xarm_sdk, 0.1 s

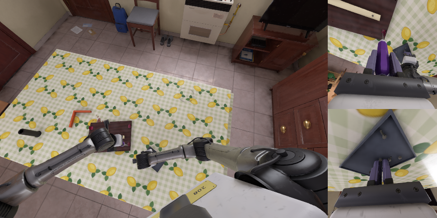R 229 34 20, -3 -29 -96, 99 -13 1, 7. L 384 170 202, 0 -1 -100, -33 -94 1, 29. Base. Camera 209 -27 875, 32 -17 -93, -48 -88 0
right.set_servo_cartesian([229.0, 34.4, 20.1, 179.6, 17.1, 82.2])
right.set_gripper_position(64)
left.set_servo_cartesian([383.9, 169.8, 201.9, 179.5, -0.4, -19.4])
left.set_gripper_position(259)
base.move(0.0, 0.0, 0.0)

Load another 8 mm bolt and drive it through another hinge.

right.set_servo_cartesian([229.1, 34.3, 19.1, 179.6, 17.1, 82.2])
right.set_gripper_position(77)
left.set_servo_cartesian([383.9, 170.3, 199.5, 179.8, -0.7, -19.3])
left.set_gripper_position(0)
base.move(0.1, 0.1, 0.0)
